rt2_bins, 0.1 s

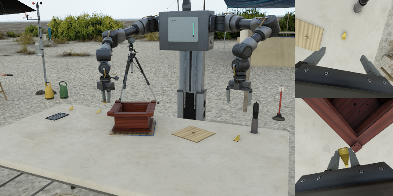R 614 -338 209, 1 0 -100, 19 98 0, 28. L 461 440 238, 0 1 -100, 23 97 0, 110. Base. Camera 2134 657 698, -88 -41 -26, -42 91 -2

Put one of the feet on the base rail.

0 133 137 125 128 128 116 255 128 128 128 128 128 128 0 128 128 128
